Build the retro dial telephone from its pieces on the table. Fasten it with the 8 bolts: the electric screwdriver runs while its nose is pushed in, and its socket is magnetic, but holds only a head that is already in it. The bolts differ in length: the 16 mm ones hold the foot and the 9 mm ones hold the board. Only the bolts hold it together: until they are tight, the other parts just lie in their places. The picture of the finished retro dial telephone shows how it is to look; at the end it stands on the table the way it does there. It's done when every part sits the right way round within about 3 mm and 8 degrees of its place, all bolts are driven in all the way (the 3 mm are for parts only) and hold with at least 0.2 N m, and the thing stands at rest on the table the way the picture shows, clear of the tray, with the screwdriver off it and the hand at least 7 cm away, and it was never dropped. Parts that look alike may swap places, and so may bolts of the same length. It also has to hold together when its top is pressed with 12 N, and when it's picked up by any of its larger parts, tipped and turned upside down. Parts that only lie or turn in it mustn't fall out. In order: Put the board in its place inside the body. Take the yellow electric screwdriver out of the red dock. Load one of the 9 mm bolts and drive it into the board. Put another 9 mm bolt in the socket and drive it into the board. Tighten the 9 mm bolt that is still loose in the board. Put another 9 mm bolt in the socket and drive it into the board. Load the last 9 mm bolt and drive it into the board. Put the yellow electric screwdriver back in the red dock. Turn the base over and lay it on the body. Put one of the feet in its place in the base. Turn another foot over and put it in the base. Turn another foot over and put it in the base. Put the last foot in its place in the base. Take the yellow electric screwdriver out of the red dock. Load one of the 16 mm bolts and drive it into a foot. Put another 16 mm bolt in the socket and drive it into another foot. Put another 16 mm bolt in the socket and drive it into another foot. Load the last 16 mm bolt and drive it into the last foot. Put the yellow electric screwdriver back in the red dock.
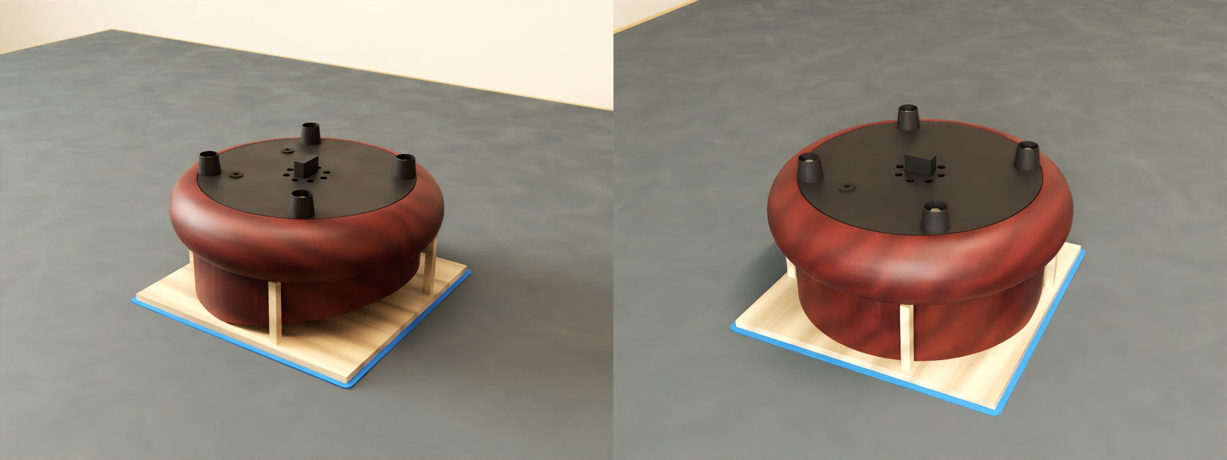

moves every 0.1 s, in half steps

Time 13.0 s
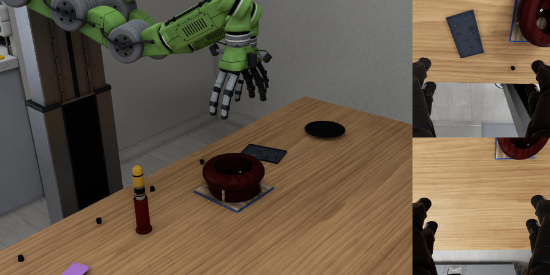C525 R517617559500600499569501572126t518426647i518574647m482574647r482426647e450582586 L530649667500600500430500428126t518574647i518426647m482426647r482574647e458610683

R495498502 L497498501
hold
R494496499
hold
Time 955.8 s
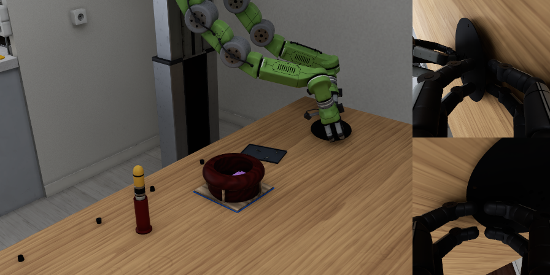C525 R616711697536593510515484598006t518489630i518511630m482512630r482489631e522629711 L615706729488560421510580560014t518515647i518485647m482485646r482515646e554635794

L496500489
L496500489r500501501
L497502488
L497502488
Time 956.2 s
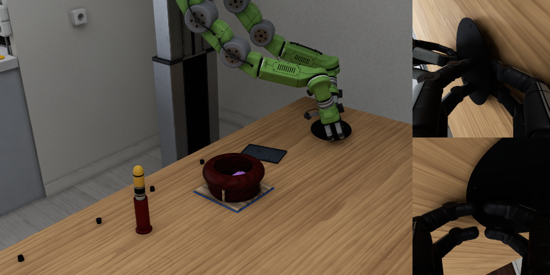C525 R616711697536593510515484598006t518488630i518511630m482512630r482489631e522629711 L615706727488561421510579560014t518515647i518485647m482485646r482514646e554635793

L495502491r500502501
L496500494
Lr500503501
L497500497
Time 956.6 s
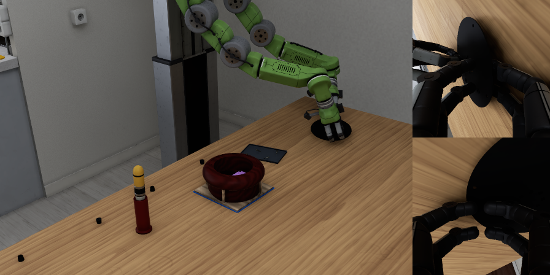C525 R616711697536593510515484598006t518488630i518511630m482512630r482489631e522629711 L614706726488561422510579560014t518515647i518485647m482485646r482514647e555635793

Lr500503501
hold
Lr500503501
Lr500504501
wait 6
Lr500504500
hold
hold
hold
hold
hold
Lr500505502
hold
hold
hold
hold
hold
Rt499499502
hold
hold
Ri500501500
Rt500498502 Lr500505501
hold
hold
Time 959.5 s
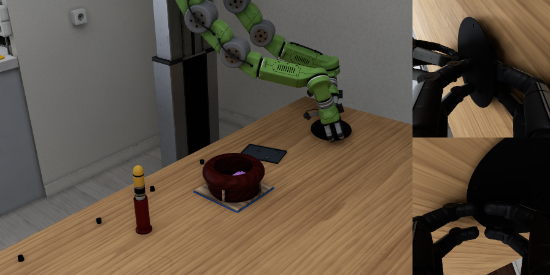C525 R616711697536593510515484598007t518489631i518512630m482512630r482489631e522629711 L614706726488561422510579560014t518515647i518485647m482485646r482515647e555635793

hold
hold
Rt501498502
hold
hold
hold
hold
hold
Rt500498501
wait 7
Lr500505502
hold
hold
Rt499498502
hold
R497502501
Lr500504500
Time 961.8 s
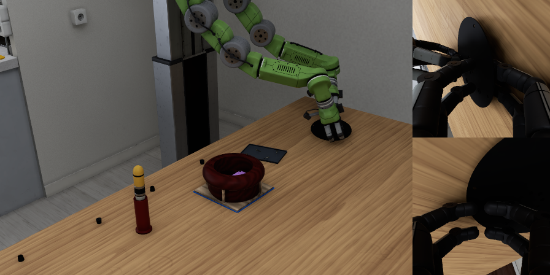C525 R616711698536593510515484598007t518488630i518512630m482512630r482489631e522629711 L614706726488561422511579560014t518515647i518485647m482485646r482515647e555635793

Ri500500501
hold
Rt500498502
Ri500500501
hold
hold
Rt501499502
hold
Rt501499501
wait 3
Lr500505502
hold
hold
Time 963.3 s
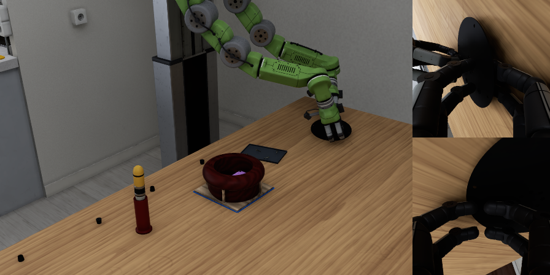C525 R616711697536593510515484598006t518488630i518511631m482512630r482489631e522629711 L614706726488561422510579560014t518515647i518485647m482485646r482515647e555635793

Rt499499501
Lr500505501
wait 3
Ri500501500
hold
hold
Ri500501501
hold
Rt501499501 Lr500505500
Ri500502501
hold
Lr500505501
hold
Ri500501501 Lr500505502
hold
Lt500498500i500501500m500501500r500503501
L497502501497500501500t500497499i500503499m500503499r500498499
Rt499499501 Lt500494498i500510497m500509497r500492497
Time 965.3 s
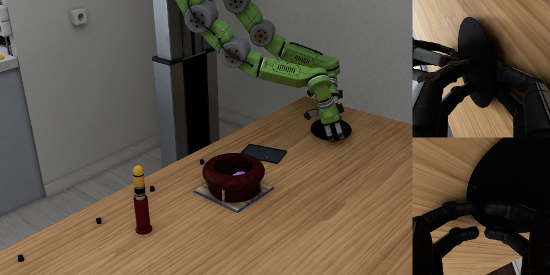C525 R616711697536593510515484598007t519489630i518512630m482512630r482489631e522629711 L614706726488560421510580559012t518513646i518486646m482486646r482514646e555635793

Lt500489495i500517493m500517493r500484493
Lt500485493i500522489m500522490r500478490
L498498499t500491496i500512494m500512495r500486494
Ri500501502 Lt500493497i500509496m500508497r500489495
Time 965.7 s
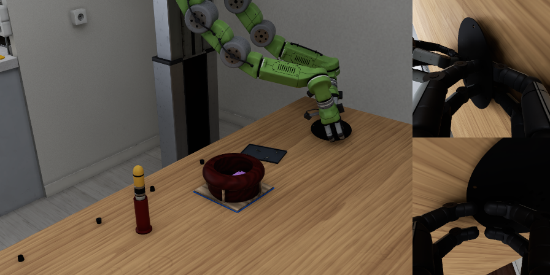C525 R616711697536593510515484598007t518489630i518512630m482512630r482489631e522629711 L614707726488560421510580559000t518508644i518494643m482494643r482508644e555635793

Lt500495498i500507497m500506498r500491496
Lt500493497i500508496m500507497r500489495
Lt500490495i500513493m500512494r500484492
Lt500488494i500516492m500515492r500481491
Rt501499501 Lt500484491i500521488m500521488r500476486
Lt500483491i500522487r500476486
Lm500522487
hold
Lr500476486
hold
Rt500500501
hold
hold
Rt499500501i500502501
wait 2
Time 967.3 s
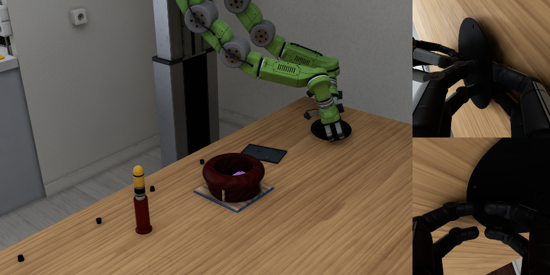C525 R616711697536593510515484598007t518489630i518512630m482512630r482489631e522629711 L614707726488559420510581558000t518508644i518494643m482494643r482508644e555635793

Rt500499501
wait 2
Rt500498501
hold
Lr500475485
hold
R496500500
R496496498
R494490493i500501502
R493482486i500500501
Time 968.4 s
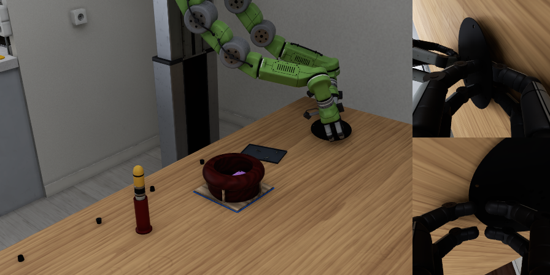C525 R615710696536593510515484598009t518487631i518513632m482512630r482489631e522630711 L614707726487559420510581558000t518508644i518494643m482494643r482508644e555635793

R491476476t500500499i500500499r500499500
R489468466i500499499 Li500521488
R476464461500494500500t500496499i500504499m500505500r500495500
R460462462500486500500t500495500i500505499m500506500r500494500 L498498499
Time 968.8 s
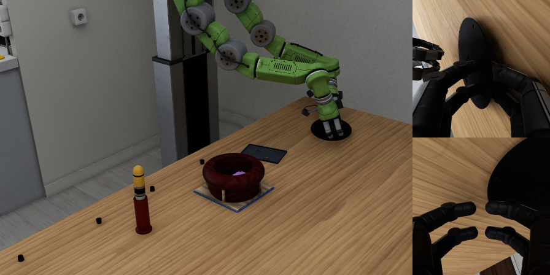C525 R611703689536593511512484598012t518486630i518514631m482514630r482486631e518631709 L614707726487559420510581558000t518508644i518494643m482494643r482508644e555635793

R442462472500472500500m500505500r500495500 L496494498
R426460484499458497500t500493500i500508500m500508500r500492500 L497488497504500500500
R415458490500448496500t500497500i500503500m500503500r500497500 L495486496t500484491
R411460493501442494500t500492501i500508500m500508500r500492500 L495482496
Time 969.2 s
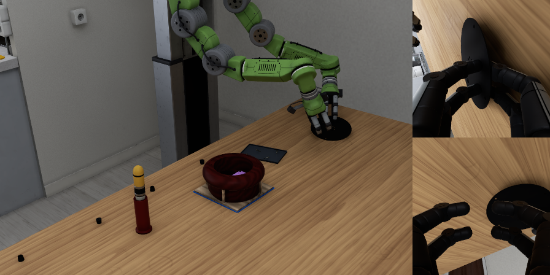C525 R595694686533592521480485597025t518479631i518520631m482520631r482480631e507635708 L614704725487560421510580559000t518507644i518494643m482494643r482507644e554635793

R412462496501442492500t500498500i500502500m500502500r500498500 L496480494
R414462497501444492500t500493501i500507500m500507500r500493500 L496482494r500477486
R426466498501452492500t500493500i500507500m500507500r500493500 L498482495
R448474499501466494500i500507500m500507500r500493500 L499480493i500521488
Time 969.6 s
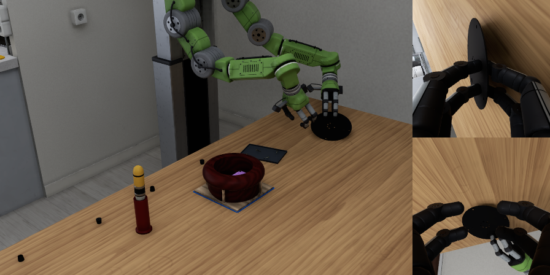C525 R578686685529590533445488582040t518471631i518528631m482528631r482472631e498637709 L614700724488561421510580560000t518507644i518495643m482495643r482506643e553634793

R470486500501480498500 L499482493
R487494501502490501500 L496484494
L498486495
L500490496
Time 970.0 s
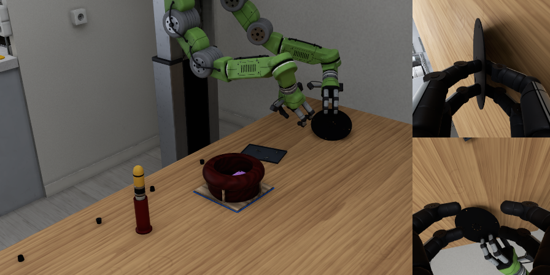C525 R575685685527590535439487578045t518469631i518530631m482530631r482470631e497637709 L613697722488561422510579560000t518506644i518495643m482495643r482506643e552633793

L499492497t500486492m500522487
hold
L497498501
Lr500478487
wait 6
Lm500522486
hold
hold
hold
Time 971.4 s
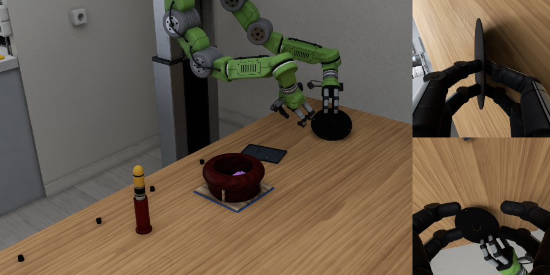C525 R575685685527590535439487578045t518469631i518530631m482530631r482470631e497637709 L613697722487561421510580560000t518506644i518495643m482495643r482506643e552633793

hold
hold
hold
hold
hold
hold
Lt500486493
hold
hold
hold
hold
hold
hold
hold
Lm500523486
hold
hold
Lr500478488
hold
hold
hold
hold
hold
hold
hold
hold
hold
hold
hold
hold
hold
hold
hold
hold
hold
hold
hold
hold
hold
hold
hold
hold
hold
hold
Lm500523485
hold
hold
hold
hold
hold
hold
hold
hold
hold
hold
hold
hold
hold
hold
Lr500479488
hold
hold
hold
hold
hold
hold
hold
hold
hold
hold
hold
hold
hold
hold
hold
hold
hold
hold
hold
hold
Lt500487493
hold
hold
hold
hold
hold
hold
hold
hold
hold
hold
hold
hold
hold
Lm500524485
hold
hold
hold
hold
hold
hold
hold
hold
hold
hold
hold
hold
hold
hold
hold
hold
hold
Lr500479489
hold
Li500521487m500524484
Lr500479488
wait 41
R496500500 L498494499
L498488495503500499500
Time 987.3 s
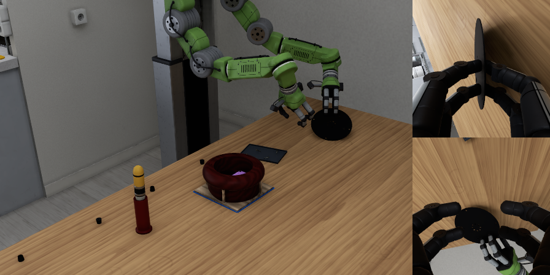C525 R575685685527590535439487578045t518469631i518530631m482530631r482470631e497637709 L613697722487561421510580560000t518507644i518495643m482495643r482507643e552633793

R494498499 L498482490507500499500
R492496499 L496478485512500499500
R490498498 L495472476517500497500
R489500495 L493468471524500495500
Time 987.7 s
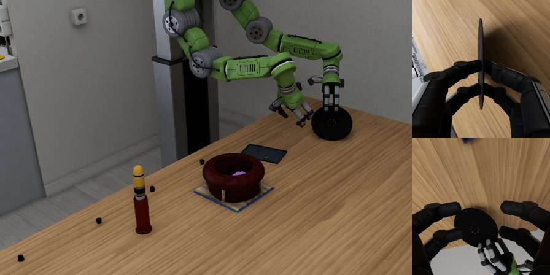C525 R574685685527590535439487578045t518469631i518531631m482530631r482470631e496637709 L613693719488568427511574567000t518506644i518495643m482495643r482507643e551631793

R489500495 L492466468528500495500
R491500496 L491468465533500495500
R490498498 L491470465535500496500
R488498497 L491474465535498496500
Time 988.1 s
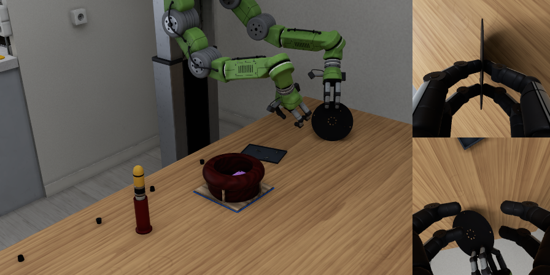C525 R572685684527590535439487578045t518469631i518531631m482530631r482470631e495637709 L612686711491584446513555583000t518506644i518495643m482495643r482506643e554627789

R491498496 L491476467533492495500r500479489
R493498497 L490478469530488496500
R492498499 L487482475525482498500
L484484477521476498500
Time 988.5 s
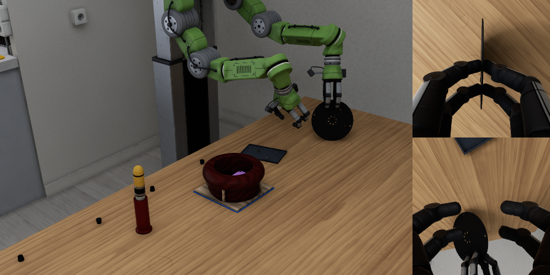C525 R570685683527590535439487578045t518469631i518531631m482530631r482470631e494637709 L610683705498594466506534594000t518506644i518495643m482495643r482507643e557623782

R496498500 L484488482515472500500
L484492486513470501500
L483494488513468501500
L486492487510466502500
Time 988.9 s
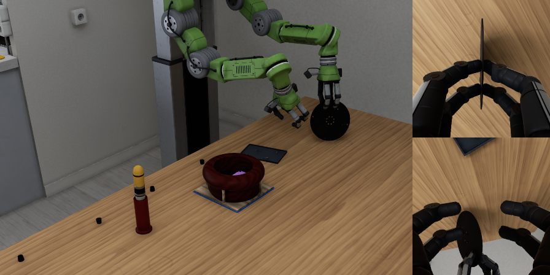C525 R570685683527590535439487578045t518469631i518531631m482530631r482470631e494637709 L607681702504597478484523596000t518506644i518495643m482495643r482507643e557620778

L490494489509464504500
L491496490509464504500
L491494490507466503500
L493494490507466503500
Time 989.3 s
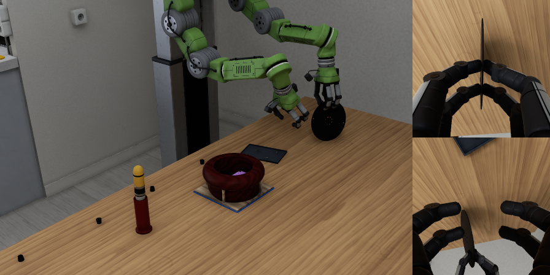C525 R570685683527590535439487578045t518469631i518531631m482530631r482470631e494637709 L605681699506599486458515589000t518506644i518495643m482495643r482507643e559617773

L495496491507466503500
L497496492507466503500
L496496494506466505500
L498496495506464505500
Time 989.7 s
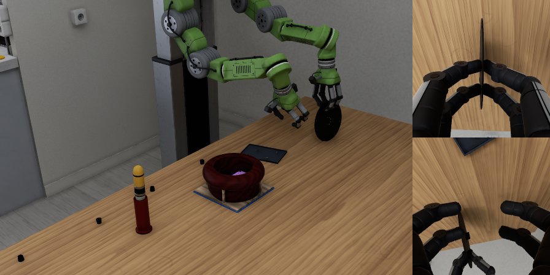C525 R570685683527590535439487578045t518469631i518531631m482530631r482470631e494637709 L604681697506600493435509576000t518506644i518495643m482495643r482507643e561614768

L498496495504464506500
L500496496504464506500i500521488
L502496496504466506500
L501496498504466506500
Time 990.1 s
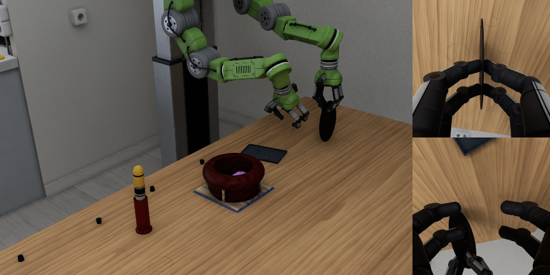C525 R570685683527590535439487578045t518469631i518531631m482530631r482470631e494637709 L605681696502600498417503555000t518507644i518495643m482495643r482507643e563611764

L503496499504464506500
L504498500504464506500
L504498502501466507500
L501498503501466507500
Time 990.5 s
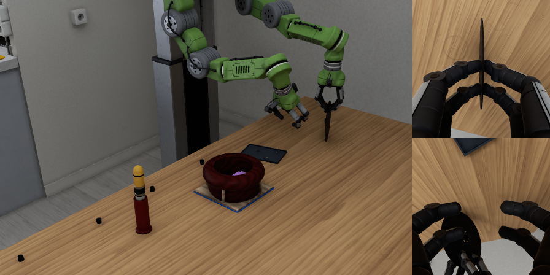C525 R570685683527590535439487578045t518469631i518531631m482530631r482470631e494637709 L605681696497600501405497531000t518507644i518495643m482495643r482507643e566609761

L503496503501466507500
L505496504501464507500
L504498506501464507500
L504498506499466508500e511504500
